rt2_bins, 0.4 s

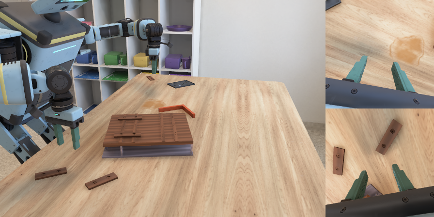R 405 -400 854, 1 0 -100, -99 17 0, 54. L 479 330 912, -1 0 -100, 18 -98 0, 54. Base. Camera 893 -1074 1286, -24 90 -38, 97 25 -1

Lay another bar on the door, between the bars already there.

0 103 99 119 127 129 25 129 128 128 128 128 128 128 129 128 128 128
